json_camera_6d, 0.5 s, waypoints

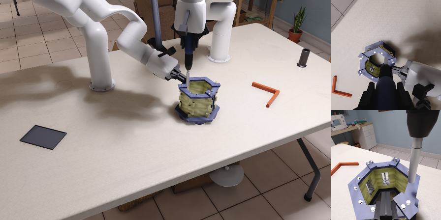R 67 -131 1234, 83 54 -11, -49 62 -61, 0. L 85 -239 1067, 0 78 62, -95 -20 25, 34. Camera 1572, 0 -79 -62
{"right": {"position": [0.067, -0.131, 1.234], "rotation": [0.261, -0.567, -0.781, -0.486, 0.622, -0.614], "gripper": 0.000}, "left": {"position": [0.085, -0.239, 1.067], "rotation": [-0.319, 0.591, -0.741, -0.948, -0.196, 0.252], "gripper": 0.034}}

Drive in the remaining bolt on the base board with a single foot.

{"right": {"position": [0.064, -0.126, 1.240], "rotation": [0.277, -0.553, -0.786, -0.489, 0.623, -0.610], "gripper": 0.000}, "left": {"position": [0.096, -0.221, 1.062], "rotation": [-0.318, 0.589, -0.743, -0.948, -0.196, 0.250], "gripper": 0.000}}
